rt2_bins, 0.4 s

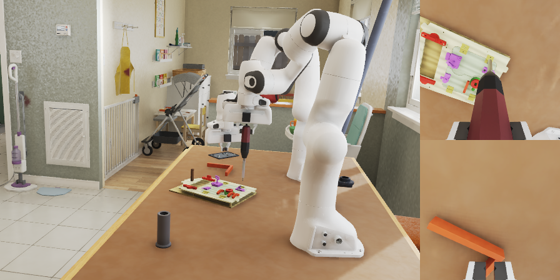R 452 -432 92, -3 1 -100, -88 -47 3, 7. L 321 -58 266, 1 0 -100, -100 0 -1, 34. Camera 208 1623 590, 15 -96 -22, -99 -16 4

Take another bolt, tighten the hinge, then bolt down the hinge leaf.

0 128 58 119 129 125 165 227 127 127 121 128 128 128 255
